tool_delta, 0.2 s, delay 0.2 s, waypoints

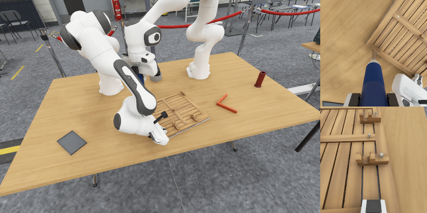R -11 674 579, 71 63 33, 43 -1 -90, 0. L -131 463 787, 0 100 0, 90 0 -44, 33. Camera 1467, -3 65 76, 100 5 0

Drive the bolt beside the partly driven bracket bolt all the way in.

R495497505500500501501 L498499500500500500467
